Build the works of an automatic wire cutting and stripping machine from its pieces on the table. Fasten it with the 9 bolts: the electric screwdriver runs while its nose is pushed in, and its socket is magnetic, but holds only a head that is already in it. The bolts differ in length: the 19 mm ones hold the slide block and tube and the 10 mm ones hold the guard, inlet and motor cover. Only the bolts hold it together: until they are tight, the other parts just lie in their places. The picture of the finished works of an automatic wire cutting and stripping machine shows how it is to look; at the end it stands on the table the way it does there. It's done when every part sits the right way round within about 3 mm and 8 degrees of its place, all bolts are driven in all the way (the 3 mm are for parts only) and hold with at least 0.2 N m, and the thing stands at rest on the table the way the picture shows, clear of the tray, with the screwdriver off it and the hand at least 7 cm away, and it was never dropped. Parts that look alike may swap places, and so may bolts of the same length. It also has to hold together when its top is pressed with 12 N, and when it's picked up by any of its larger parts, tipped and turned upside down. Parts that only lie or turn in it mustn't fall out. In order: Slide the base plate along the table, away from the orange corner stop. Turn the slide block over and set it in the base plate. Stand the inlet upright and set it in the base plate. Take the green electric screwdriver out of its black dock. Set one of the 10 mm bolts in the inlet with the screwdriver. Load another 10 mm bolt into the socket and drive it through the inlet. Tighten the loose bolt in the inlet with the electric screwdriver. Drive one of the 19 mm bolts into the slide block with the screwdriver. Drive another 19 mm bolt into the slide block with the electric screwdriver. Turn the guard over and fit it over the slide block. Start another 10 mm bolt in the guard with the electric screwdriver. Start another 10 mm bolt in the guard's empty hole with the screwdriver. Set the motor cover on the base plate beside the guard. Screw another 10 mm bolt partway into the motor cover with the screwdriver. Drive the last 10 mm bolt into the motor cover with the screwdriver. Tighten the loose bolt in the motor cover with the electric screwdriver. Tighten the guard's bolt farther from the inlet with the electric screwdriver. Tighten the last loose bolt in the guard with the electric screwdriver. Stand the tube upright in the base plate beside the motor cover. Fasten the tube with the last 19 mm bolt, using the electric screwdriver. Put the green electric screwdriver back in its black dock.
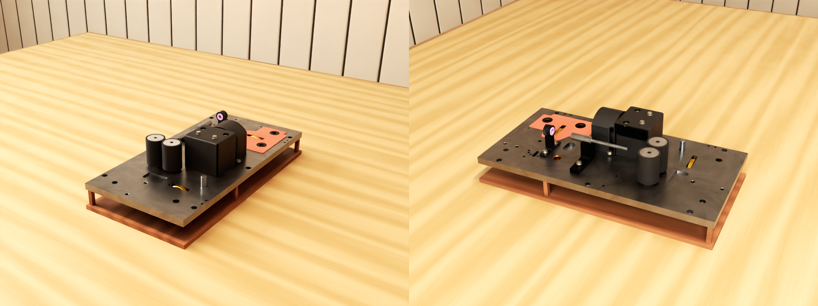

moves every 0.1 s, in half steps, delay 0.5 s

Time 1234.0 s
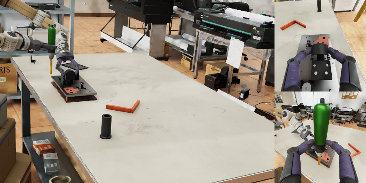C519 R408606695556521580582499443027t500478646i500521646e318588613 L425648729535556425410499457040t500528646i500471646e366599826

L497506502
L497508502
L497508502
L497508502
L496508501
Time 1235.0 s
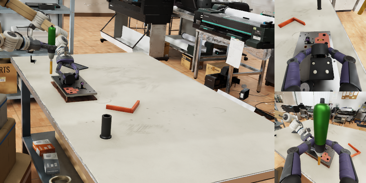C519 R408606695556521580582499443027t500478646i500521646e318588613 L424653729535556425410499457040t500528646i500471646e365602825

L497502502
L494500502
L495500504
hold
L500500503
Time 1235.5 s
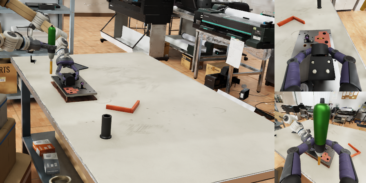C519 R408606695556521580582499443027t500478646i500521646e318588613 L425656729535556425410499457040t500528646i500471646e364603824

hold
L498500501
hold
hold
L497496502
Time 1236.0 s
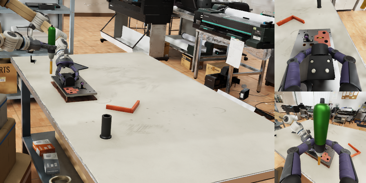C519 R408606695556521580582499443027t500478646i500521646e318588613 L424656729535556425410499457040t500528646i500471646e364603824

Li500531488
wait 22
L497498502
hold
hold
hold
hold
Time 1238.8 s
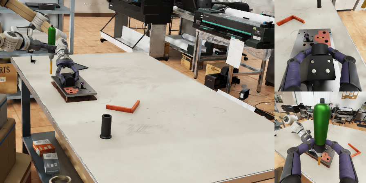C519 R408606695556521580582499443027t500478646i500521646e318588613 L424657729535556425410499457040t500528646i500471646e364603823

hold
hold
hold
Le484524485
hold
L496500501
L498498501
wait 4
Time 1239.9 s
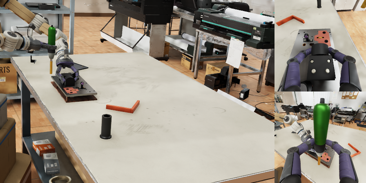C519 R408606695556521580582499443027t500478646i500521646e318588613 L424657729535556425410499457040t500528646i500471646e361607822

hold
hold
hold
Lt500480494
hold
Li500530489
hold
hold
hold
hold
L496496501
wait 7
